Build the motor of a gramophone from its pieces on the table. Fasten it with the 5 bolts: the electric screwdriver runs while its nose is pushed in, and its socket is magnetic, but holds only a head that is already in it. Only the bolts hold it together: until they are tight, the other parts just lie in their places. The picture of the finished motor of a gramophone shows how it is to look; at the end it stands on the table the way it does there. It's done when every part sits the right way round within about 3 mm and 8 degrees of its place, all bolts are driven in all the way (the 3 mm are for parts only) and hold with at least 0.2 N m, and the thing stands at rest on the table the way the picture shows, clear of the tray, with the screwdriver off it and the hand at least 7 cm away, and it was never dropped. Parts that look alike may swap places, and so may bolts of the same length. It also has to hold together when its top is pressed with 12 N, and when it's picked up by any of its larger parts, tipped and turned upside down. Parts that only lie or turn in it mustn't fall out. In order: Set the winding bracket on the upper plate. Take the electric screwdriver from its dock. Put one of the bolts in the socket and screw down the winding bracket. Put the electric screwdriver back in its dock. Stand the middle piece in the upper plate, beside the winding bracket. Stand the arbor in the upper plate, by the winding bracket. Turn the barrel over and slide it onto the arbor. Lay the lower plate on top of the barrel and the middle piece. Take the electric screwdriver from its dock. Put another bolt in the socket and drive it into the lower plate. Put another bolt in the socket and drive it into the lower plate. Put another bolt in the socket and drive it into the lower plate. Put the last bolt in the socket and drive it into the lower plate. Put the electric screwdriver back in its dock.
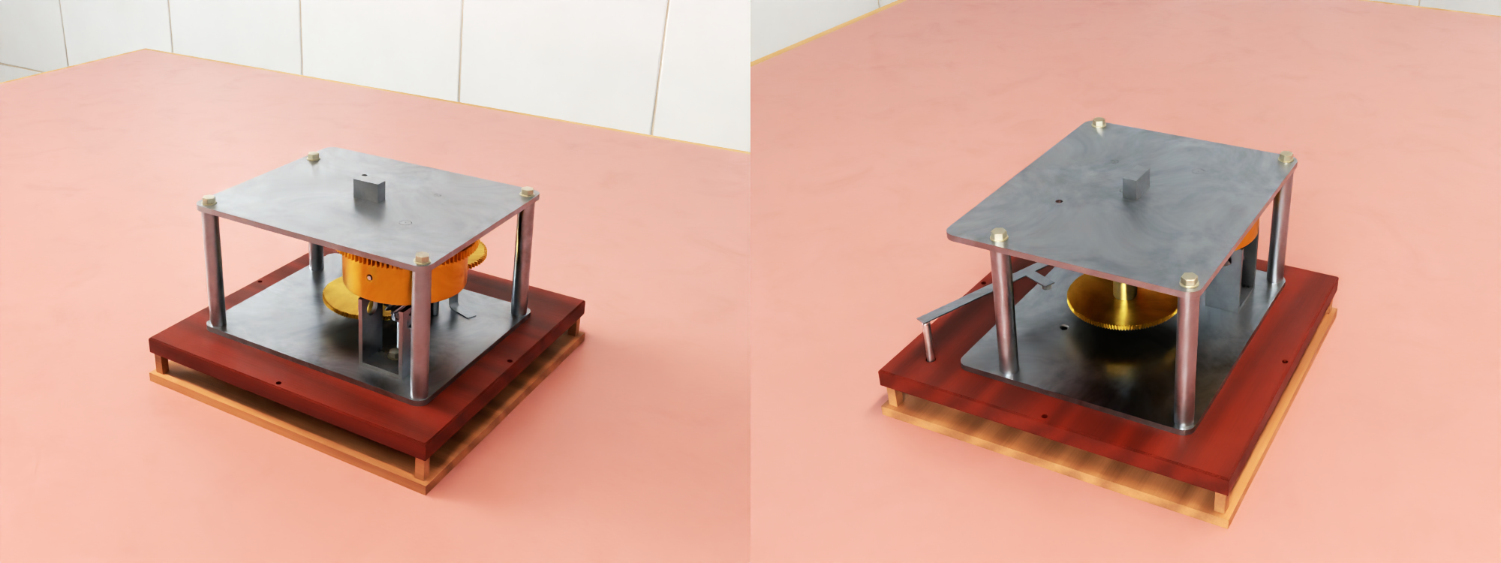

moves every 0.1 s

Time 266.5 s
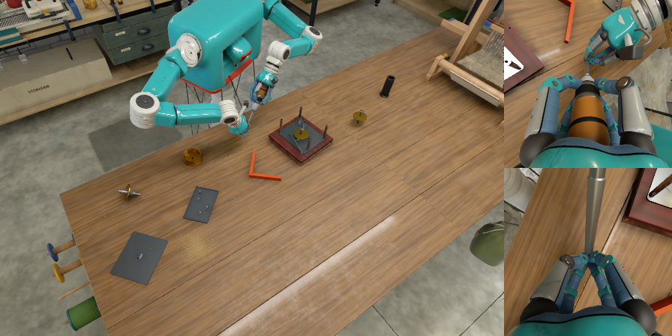C552 R494753494526588539528532409000t500496623i505500624m500505624r494500623e413687454 L509727514460576450457436437027t500520622i520500621m500479622r479500622e570707598

L500499501498505497500i471503482m498530481r530503481
L501499501495511493500i471503482m498530481r530503481
L501499501493513491500i471503482m498530481r530503481
L499498502493514490500i471503482m498530481r530503481
L497497502493514490500i471503482m498530481r530503481
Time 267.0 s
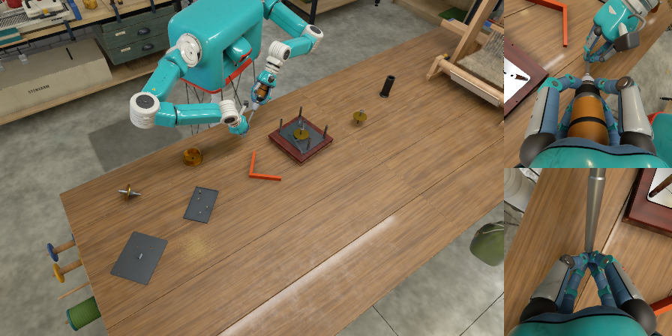C552 R494753494526588539528532409000t500496623i505500624m500505624r494500623e413687454 L509728514460577450439437452027t500520622i520500621m500479622r479500622e571705598

L497497501493514491500i471503482m498530481r530503481
L497497500494514491500i471503482m498530481r530503481
L497496499494514491500i471503482m498530481r530503481
L498496498493514491500i471503482m498530481r530503481
L500497498493514491500i471503482m498530481r530503481
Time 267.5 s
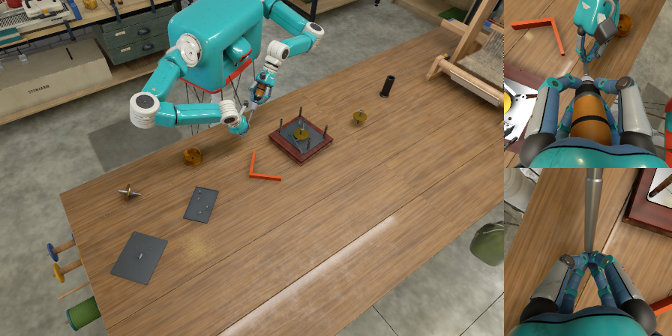C552 R494753494526588539528532410000t500496623i504500624m500505624r494500623e413687454 L508727514460578451420444476027t500520622i520500621m500479622r479500622e571702597

L502498499494514491500i471503482m498530481r530503481
L502499500493514490500i471503482m498530481r530503481
L500498501491518488500i471503482m498530481r530503481
L499497502489523485500i471503482m498530481r530503481
L499497502488526483500i471503482m498530481r530503481
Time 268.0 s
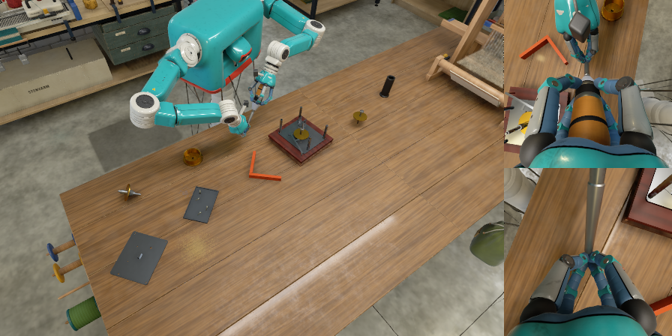C552 R494753494526588540528532410000t500496623i504500624m500505624r494500623e413687454 L509728513461578451408465516027t500520622i520500621m500479622r479500622e572699597

L499497502487526482500i471503482m498530481r530503481
L499497502487526482500i471503482m498530481r530503481
L499497501488527482500i471503482m498530481r530503481
L499496501488527482500i471503482m498530481r530503481
L499497501488526483500i471503482m498530482r530503481
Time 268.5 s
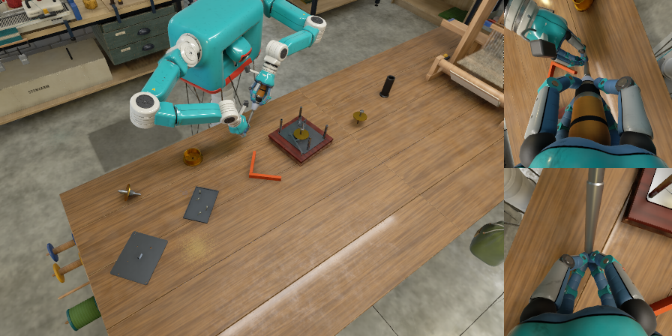C552 R494753494526588540528532410000t500496623i504500624m500505624r494500623e413687454 L508728514464579451424505565027t500520622i520500621m500479622r479500622e572694596

L499497501488526483500i471503481m498530481r530503480
L500497501488525483500i471503482m498530482r530503481
L500497501492517488500i471503482m498530482r530503481
L500497501497507495500i471503482m498530482r530503481
Li471503482m498530481r530503481
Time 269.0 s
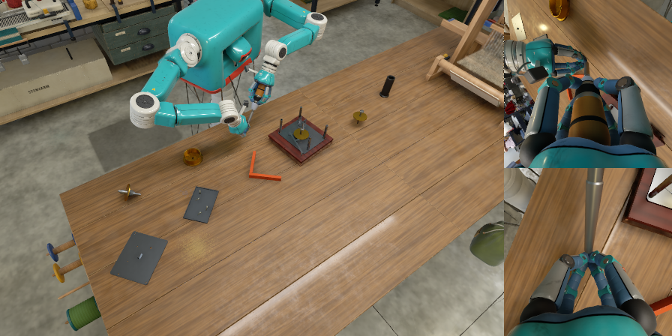C552 R494753494526588539528532410000t500496623i504500624m500505624r494500623e413687454 L508728514465579450455532583027t500520622i520500621m500479622r479500622e573690596

Li471503482m498530481r530503481
Li471503482m498530481r530503481
Li471503481m498530481r530503480
Li471503481m498530481r530503480
Li471503482m498530482r530503481
Li471503482m498530482r530503481
Li471503482m498530481r530503481
Li471503482m498530481r530503481
Lt500480488i471503481m498530481r530503480
Li471503481m498530481r530503480
Li471503482m498530482r530503481
Li471503482m498530481r530503481
Li471503482m498530481r530503481
Li471503482m498530481r530503481
Li471503482m498530481r530503481
Li471503482m498530481r530503481
Li471503482m498530481r530503481
Li471503482m498530481r530503481
Li471503482m498530481r530503481
Li471503482m498530481r530503481
Li471503482m498530481r530503481
Li471503482m498530481r530503481
Li471503482m498530481r530503481
Li471503482m498530481r530503481
Li471503482m498530481r530503481
Li471503482m498530481r530503481
Li471503482m498530481r530503481
Li471503482m498530481r530503481
Li471503482m498530481r530503481
Li471503482m498530481r530503481
Li471503482m498530481r530503481
Li471503482m498530481r530503481
Li471503482m498530481r530503481
Li471503482m498530481r530503481
Li471503482m498530481r530503481
Li471503482m498530481r530503481
Li471503482m498530481r530503481
Li471503482m498530481r530503481
Li471503482m498530481r530503481
Li471503482m498530481r530503481
Li471503482m498530481r530503481
Li471503482m498530481r530503481
Rt500524482i468500471m500466470r533500472 Li471503482m498530481r530503481
Rt500515489i477500482m500476482r523500483 Li471503482m498530481r530503481
Rt500501497i496500495m500494494r506500495 Li471503482m498530481r530503481
Rt500493500i507500500m500505499r495500500 Li471503482m498530481r530503481
Rm500505499r495500500 Li471503482m498530481r530503481
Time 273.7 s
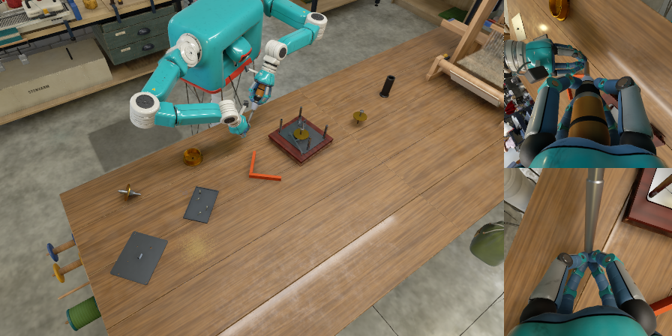C552 R494753494526588539528532410000t500494623i506500623m500507624r493500623e413687454 L508728514465579450455532583027t500520621i520500621m500479622r479500622e573690596

Rm500504500r496500500 Li471503482m498530481r530503481
Ri503500500 Lt500480489i471503482m498530481r530503481
Rt500499500 Li471503482m498530481r530503481
Rt500495500i505500500m500505500r495500500 Li471503482m498530481r530503481
Rt500493500i507500500m500507500r493500500 Li471503482m498530481r530503481
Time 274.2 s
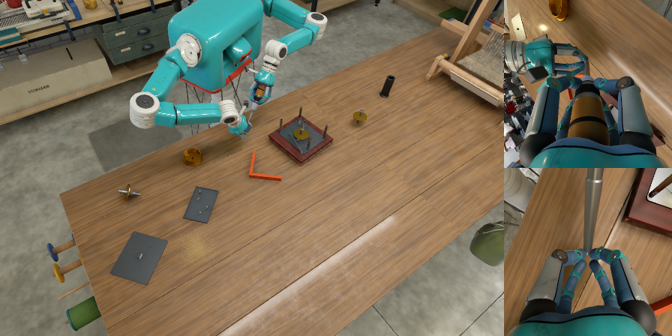C552 R494753494526588539528532410013t500486623i513500623m500513623r487500623e413687454 L508728514465579450455532583027t500520621i520500621m500479622r479500622e573690596

R498498499m500507500 L500496502i471503482m498530481r530503481
R493497492498500502500 L503490506i471503482m498530481r530503481
R487495483495500504500 L505484509i471503482m498530481r530503481
R480488473490500506500t500499500 L505484510i471503482m498530481r530503481
R475483466486500508500i501500500 L504487508i471503482m498530481r530503481
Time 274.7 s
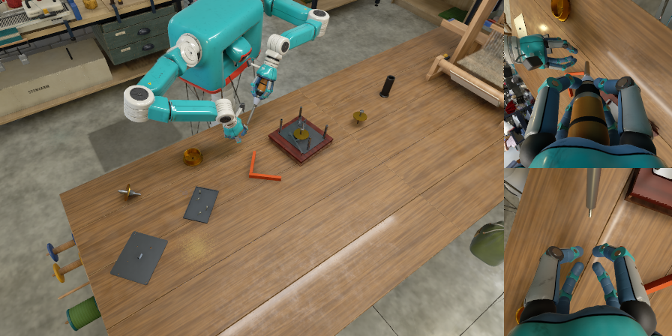C552 R487750484519594529525524406024t500482623i518500623m500519623r482500623e409681455 L511723517465579450455532583027t500520621i520500621m500479622r479500622e575688599

R472479463485500509500 L502491504i471503482m498530481r530503481
R471477461485500510500 Li471503482m498530481r530503481
R473480462485500510500 Li471503482m498530481r530503481
R477485467487500508500 L499498501i471503482m498530481r530503481
R484489476490500506500 Li471503482m498530481r530503481
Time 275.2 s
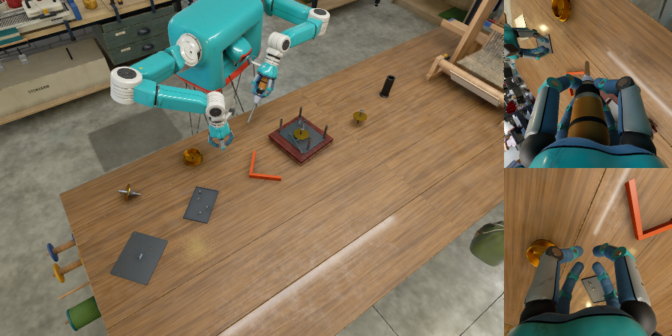C552 R473741464503600504523503403024t500481623i519500623m500519623r482500623e402667460 L511722518465579450455532583027t500520621i520500621m500479622r479500622e576687599

R491493486493500504500 Li471503482m498530481r530503481
R497496494 Li471503482m498530481r530503481
Li471503482m498530481r530503481
Li471503482m498530481r530503481
Li471503482m498530481r530503481
Li471503482m498530481r530503481
Li471503482m498530481r530503481
Li471503482m498530481r530503481
Li471503482m498530481r530503481
Li471503482m498530481r530503481
Li471503482m498530481r530503481
Li471503482m498530481r530503481
R499498500 Li471503482m498530481r530503481
Li471503482m498530481r530503481
Li471503482m498530481r530503481
Li471503482m498530481r530503481
Li471503482m498530481r530503481
Li471503482m498530481r530503481
Li471503482m498530481r530503481
Li471503482m498530481r530503481
Li471503482m498530481r530503481
Li471503482m498530481r530503481
Li471503482m498530481r530503481
Li471503482m498530481r530503481
Li471503482m498530481r530503481
Li471503482m498530481r530503481
Li471503482m498530481r530503481
Li471503482m498530481r530503481
Li471503482m498530481r530503481
Li471503482m498530481r530503481
Li471503482m498530481r530503481
Li471503482m498530481r530503481
Li471503482m498530481r530503481
Li471503482m498530481r530503481
Li471503482m498530481r530503481
Li471503482m498530481r530503481
Li471503482m498530481r530503481
Li471503482m498530481r530503481
Li471503482m498530481r530503481
Li471503482m498530481r530503481
Li471503482m498530481r530503481
Li471503482m498530481r530503481
Li471503482m498530481r530503481
Li471503482m498530481r530503481
Li471503482m498530481r530503481
Li471503482m498530481r530503481
Li471503482m498530481r530503481
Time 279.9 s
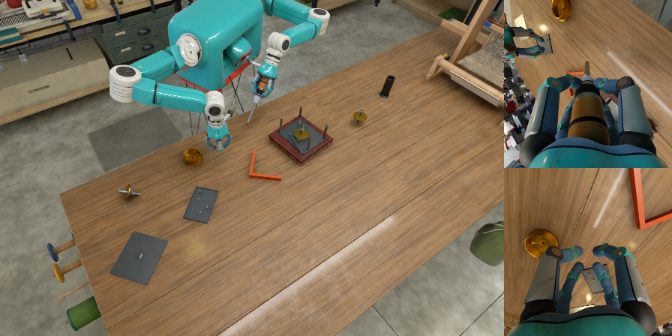C552 R471740461501600500523500403024t500481623i519500623m500519623r482500623e402666461 L511722518465579450455532583027t500520621i520500621m500479622r479500622e576687600

L499494500i471503482m498530481r530503481
L499487500i471503482m498530481r530503481
L499477501i471503482m498530481r530503481
L499467501i471503482m498530481r530503481
L499462501i471503482m498530481r530503481
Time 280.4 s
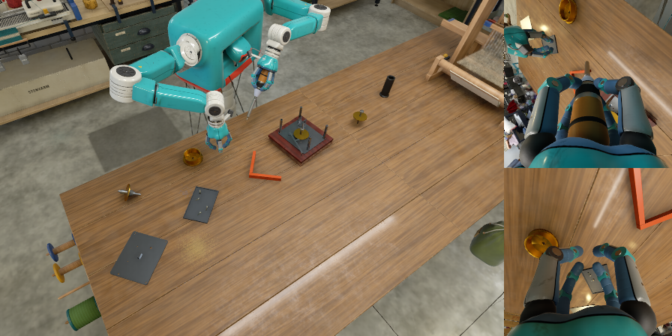C552 R471740461501600500523500403024t500481623i519500623m500519623r482500623e402666461 L511711518465579450455532583027t500520621i520500621m500479622r479500622e575682599

L500462501i471503482m498530481r530503481
L500467501i471503482m498530481r530503481
L500477501i471503482m498530481r530503481
L500486500i471503482m498530481r530503481
L500493500i471503482m498530481r530503481
